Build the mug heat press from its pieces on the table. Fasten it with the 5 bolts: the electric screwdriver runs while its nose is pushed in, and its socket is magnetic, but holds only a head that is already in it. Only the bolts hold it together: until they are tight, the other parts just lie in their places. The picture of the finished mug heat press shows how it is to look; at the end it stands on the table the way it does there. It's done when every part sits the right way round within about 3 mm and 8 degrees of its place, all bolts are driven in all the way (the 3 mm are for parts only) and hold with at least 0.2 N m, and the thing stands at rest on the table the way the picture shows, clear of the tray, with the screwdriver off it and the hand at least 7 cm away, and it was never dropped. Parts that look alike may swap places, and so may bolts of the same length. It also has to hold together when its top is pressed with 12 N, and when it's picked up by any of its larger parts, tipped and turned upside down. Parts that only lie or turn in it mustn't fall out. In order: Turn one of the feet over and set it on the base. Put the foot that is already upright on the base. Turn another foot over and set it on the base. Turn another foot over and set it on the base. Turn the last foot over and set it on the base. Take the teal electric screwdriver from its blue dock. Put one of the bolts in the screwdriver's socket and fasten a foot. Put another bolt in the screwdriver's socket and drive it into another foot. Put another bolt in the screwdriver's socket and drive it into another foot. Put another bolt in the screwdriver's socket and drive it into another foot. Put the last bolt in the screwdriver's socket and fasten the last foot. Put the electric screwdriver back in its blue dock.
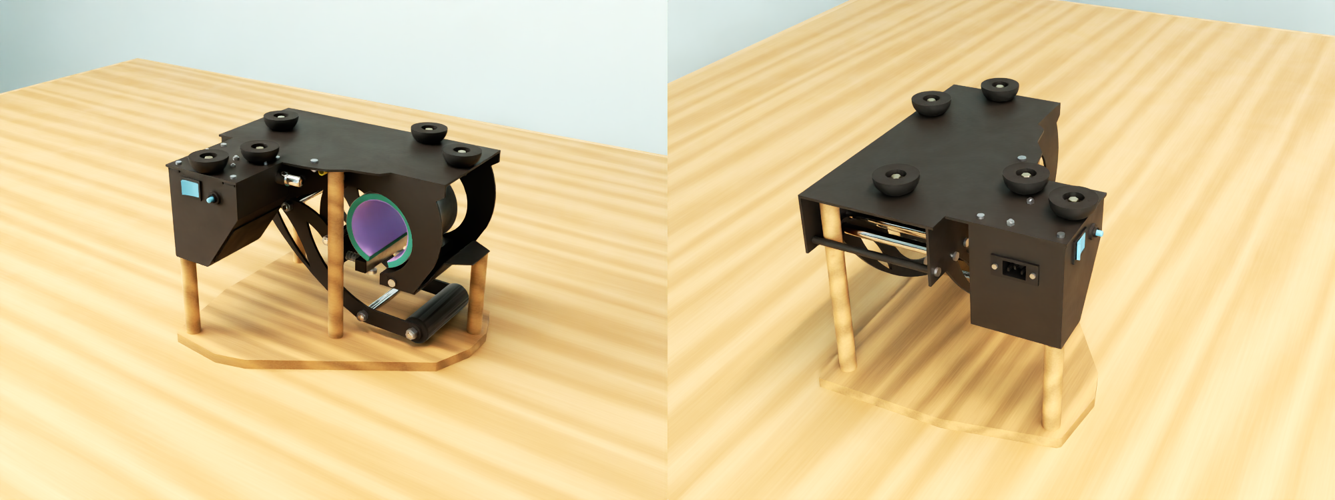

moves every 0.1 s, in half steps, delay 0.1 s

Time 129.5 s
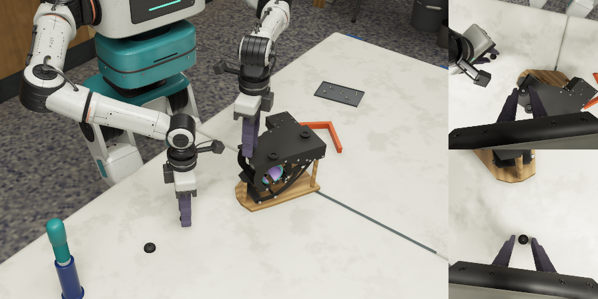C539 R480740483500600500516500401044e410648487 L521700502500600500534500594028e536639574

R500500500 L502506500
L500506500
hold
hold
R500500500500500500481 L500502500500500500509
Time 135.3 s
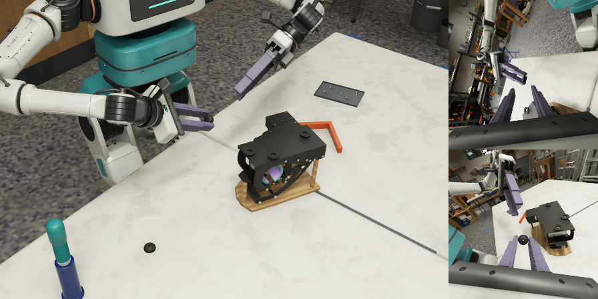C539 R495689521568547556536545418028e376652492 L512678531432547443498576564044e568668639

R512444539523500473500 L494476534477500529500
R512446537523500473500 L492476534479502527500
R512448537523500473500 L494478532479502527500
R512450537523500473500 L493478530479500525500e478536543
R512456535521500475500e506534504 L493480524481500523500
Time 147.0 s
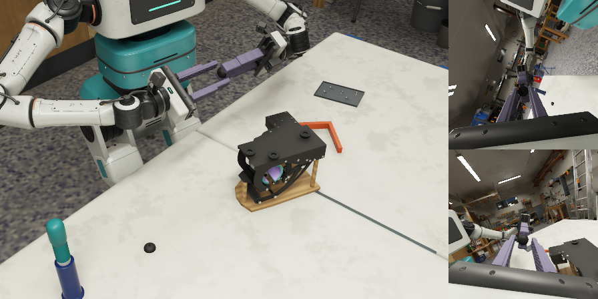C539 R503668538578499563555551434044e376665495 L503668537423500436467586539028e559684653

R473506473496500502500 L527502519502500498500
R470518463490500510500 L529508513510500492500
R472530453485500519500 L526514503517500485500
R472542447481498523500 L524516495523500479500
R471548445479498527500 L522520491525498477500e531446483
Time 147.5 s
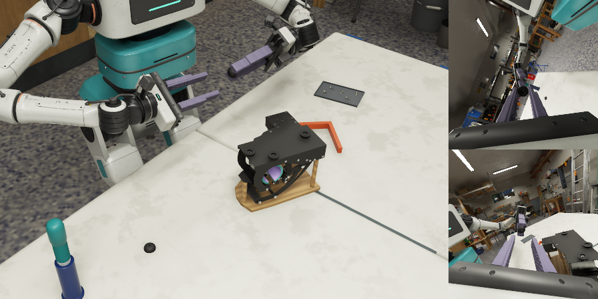C539 R496673529577512563550550429044e371659496 L510670539424512436474584547028e561679655

R473548445477500527500 L524520489525496477500
R475546445475500527500 L524520493525498477500
R475546443477500529500 L524522493527498477500
R473546441477500529500 L524520493527498477500
R471544443477500527500 L524520491525498475500
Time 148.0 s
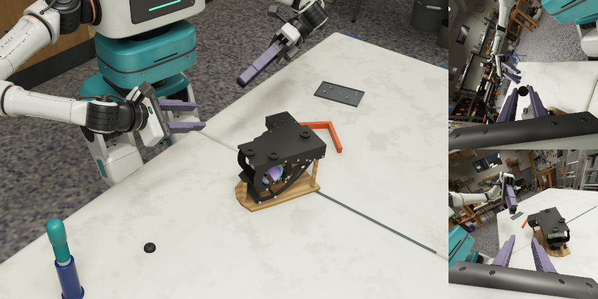C539 R488686513569544557537546419044e370652495 L516675537431543442491574566028e568667649

R471542441477500527500 L526518493525498475500
R473542441475500527500 L526518495527498477500
R473544441475500527500 L526518495527496477500
R473544441477500527500 L526518495525496475500
R473544439477500527500 L526518495523496475500
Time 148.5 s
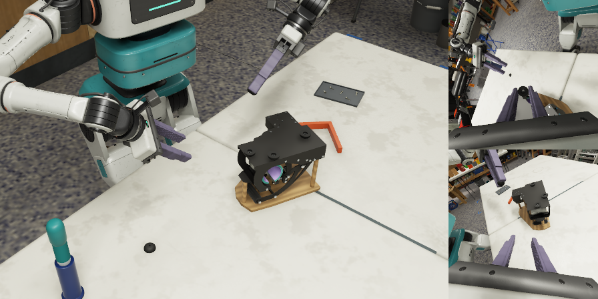C539 R480698497554571544527535410044e373648492 L523680536445570455504557582028e571658636

R471544439475500529500e526484489 L526518495523496475500
R469544439475500529500 L528516495523496475500
R469544441477500527500 L528514497525496473500
R467544441477500527500 L528514497525494473500
R469542439475500527500 L528514497523494475500
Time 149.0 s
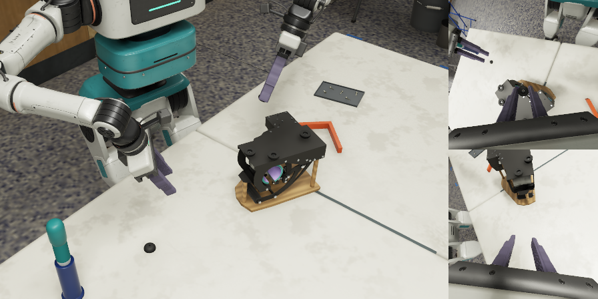C539 R472710480533591527520521404044e380646490 L531684535467590471512534593028e571650623

R471540439475500527500 L528514497523496475500
R471540441477500527500 L528514497523496475500e484464449
R469542441477500527500 L526512495523496475500
R471542445477500525500 L524510497523496475500
R478544455481500521500 L522512497519496477500
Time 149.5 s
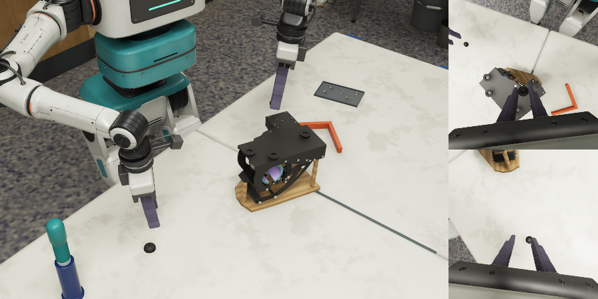C539 R463722464508600506517505402044e389645487 L538688533490599492513510599028e567641609

R489544474 L516518497511496485500
R498538492496500504500 L510522500506498494500
R502522500
L500504500
R500500500
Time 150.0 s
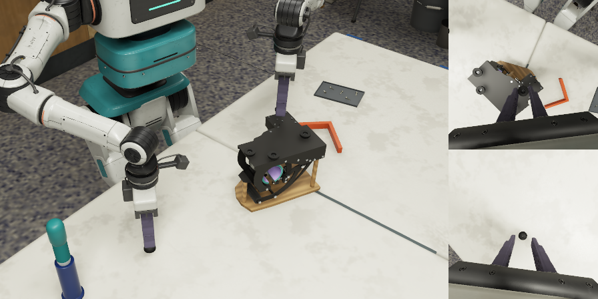C539 R461730459500600500517500401044e394648487 L541691533499600500511500599028e563640602

hold
hold
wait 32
R500504500 L500504500
R498516502 L502518500
R498528502 L504530498
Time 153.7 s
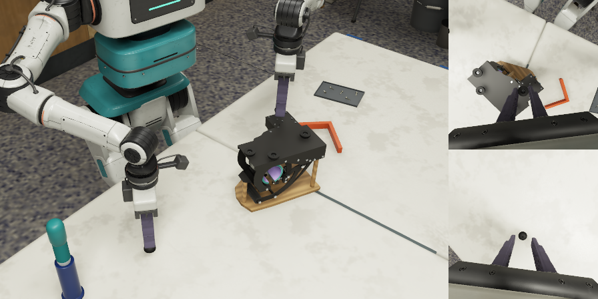C539 R461731459500600499517499401044e394648487 L541692533499600499512501599028e563640602

R498538502 L504534498
R498538502 L502528500500500498500
R498530502 L502520502
R500518500 L502510500
L500508500
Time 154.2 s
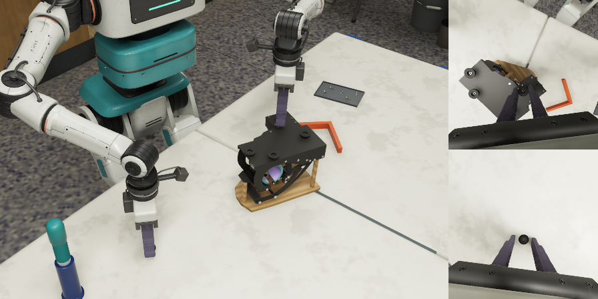C539 R461740459500600500516500401044e395651487 L542700533500600500512500599028e564644603

L500508500
L500508500
L498506500
hold
hold
R500500500500500500481 L498502502500500502514
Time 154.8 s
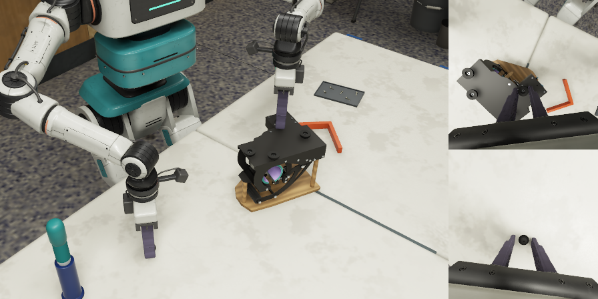C539 R461740459500600499517499401044e395652487 L542701533500600500511500599028e564645603

L498502502500500502509
hold
L500502500
hold
hold
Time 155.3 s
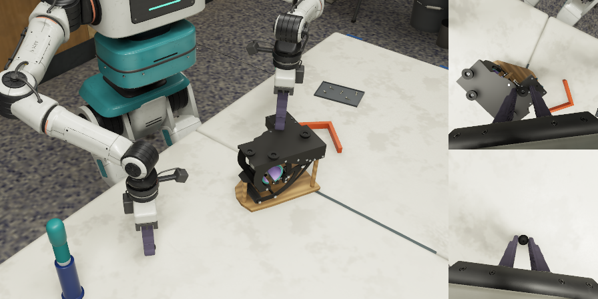C539 R461740459500600499517499401028e395652487 L542701533499600500511500599037e564645603

hold
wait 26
R500490500 L500490500
R502472500 L500472502
R506458508504500496500 L494464502496500502507
R511452522510500490500 L488468503490502510500
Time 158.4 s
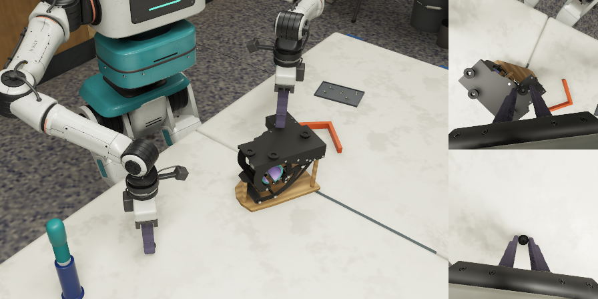C539 R461738459500600499517499401028e395651487 L542699533499600500511500599037e564644603

R518450537513500483500 L482476505483504519500
R527452553519500477500 L478482505479504523500
R531452561523500475500 L476484507477504525500e523516557
R531454561525500475500e468492505 L474482507477506525500
R533452561525500473500 L472480507475506527500
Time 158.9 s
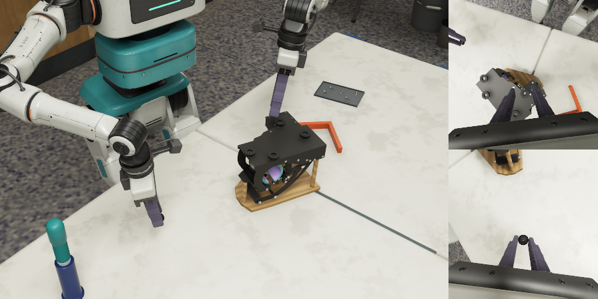C539 R467724471517598513517510402028e387648488 L537692535483597484513518597044e569646614

R533450563523500473500 L472478505475504527500
R531452565523500473500 L474480505477504527500
R529450563525500473500 L474480507477506525500
R529450561525500473500 L474480507477506525500
R531452561525500471500 L474480507475506527500
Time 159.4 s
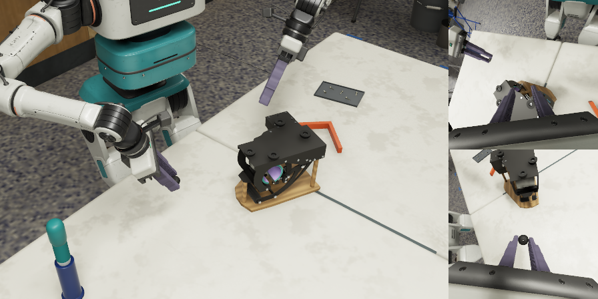C539 R476711488541585533522526406028e378648490 L530687536459584465510543590044e572653629

R533454559525500471500 L476480509475504527500
R533452559523500473500 L476478509475502525500
R531450559523500473500 L476478509475504523500
R529450557523500473500 L476480509475504523500
R529450557525500473500 L474478509473502525500
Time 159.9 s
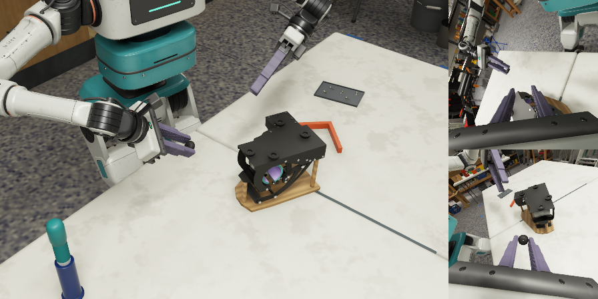C539 R485697505561562549530539413028e373651493 L523681539440562449501564577044e571661644

R531446557525500473500 L474476509473502525500
R529444557523500473500e494510506 L476478509475502523500e484522541
R527444557523500471500 L478478509475502523500
R527444557523500471500 L478476511473502525500
R527446559525500473500 L478476511473502525500
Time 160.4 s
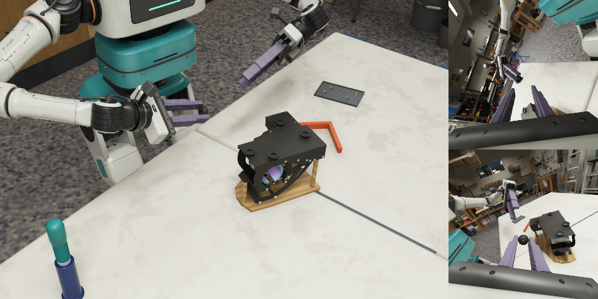C539 R493682520573533560542548423028e370654495 L516675541428532439485579559044e567667655

R527448557523500473500 L480474511475502523500
R524450551521500473500 L480476509475504523500
R524462545517500479500 L478480503479502519500
R528480535512500489500 L476490491
R523492525 L477494489496502502500
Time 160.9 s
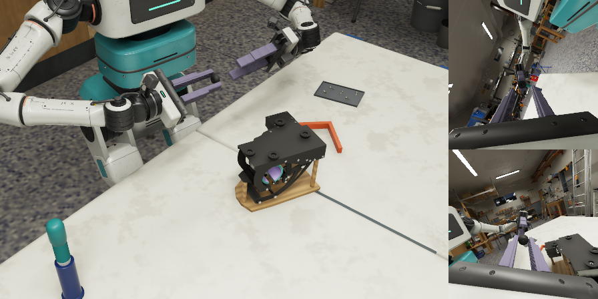C539 R500669535578503563553551432028e373663496 L510669543423502436468586540044e560678660

R510500510500500498500 L488498493
L496502498500500500500
hold
R500500500
hold
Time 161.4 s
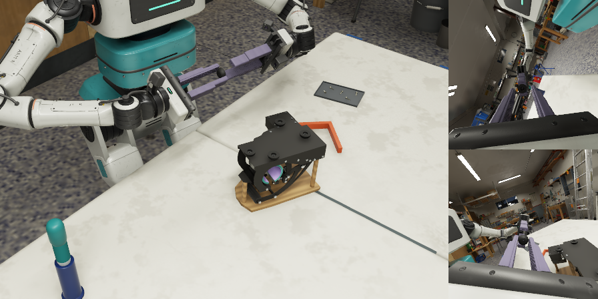C539 R503668538578500563554551433028e376665496 L507668542423500436467586539044e560680658

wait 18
L498498498
L489498486
L479496477e505502476
L477496475
L481498481
L490500490
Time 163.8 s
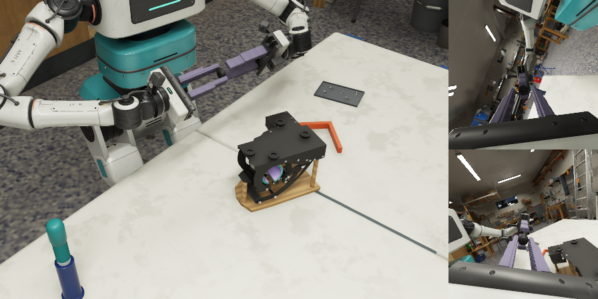C539 R503668538578500563554551433028e376665496 L504668538423500436468586539044e560681654

hold
hold
L500500500500500500481
hold
hold
hold
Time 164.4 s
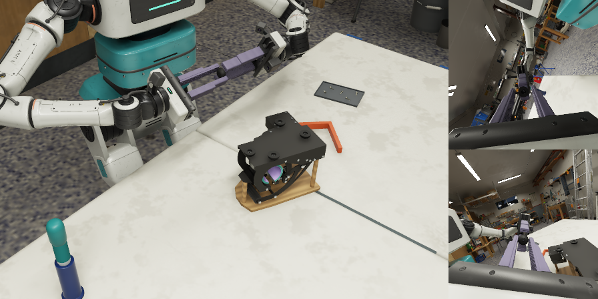C539 R503668538578500563554551433028e376665496 L502668536423500436467586539044e560681653

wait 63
R500500500500500500516
hold
hold
hold
hold
hold
hold
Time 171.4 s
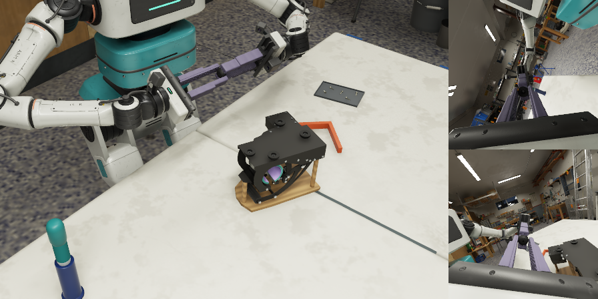C539 R503668538578500563554551433035e376665496 L502668536423500436468586539028e560681653

hold
R496500496 L504500502
R483502485 L517502511
R473504471498500502512 L527504519502500498500
R468508463490498506500 L527508517504502490500
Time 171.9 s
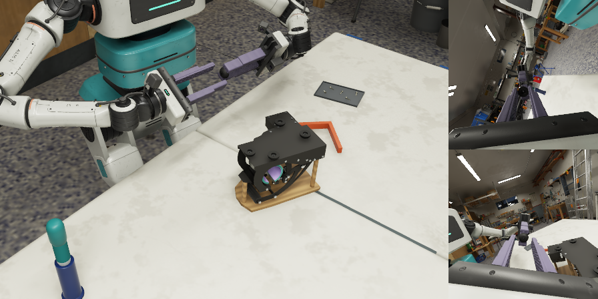C539 R501668536578500563554551433054e374665496 L505668538423500436468586539028e560681654

R468512461481498513500 L522512509505504478500
R470518457473498517500 L520516505507506472500
R472520453469498519500 L520518503508506468500
R472520451469496519500 L520518501508506466500
R470520451469496519500 L522516499508506466500
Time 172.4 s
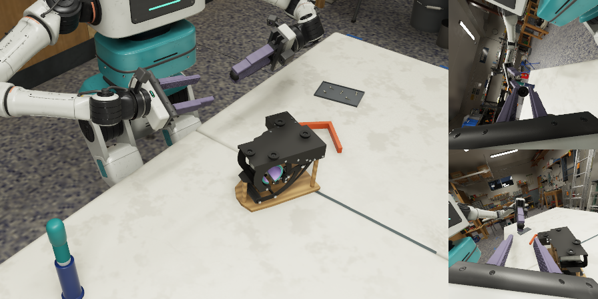C539 R492672524575525562549542424056e369656496 L511672540423522440490589545028e565673654

R468518451469498519500e494464496 L522518501510506465500
R468516451469498519500 L522518501508506466500e517464477
R468516449469498519500 L524518501508506468500
R468518451469496519500 L524518501508506468500
R468520449467496520500 L522520501508506466500
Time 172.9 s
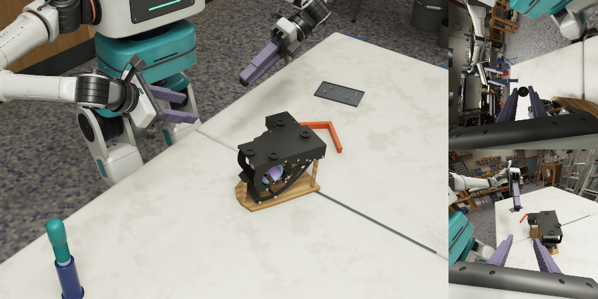C539 R483678510566555552545527415056e367647495 L518677540431550448521583552028e569664648

R466518448467498520500 L522516499510506465500
R466516450469498519500 L524516501510508465500
R466516450469498519500 L524516501510510467500
R468516447469498521500 L526514503513512469500
R467514445469496521500 L524514505515514471500
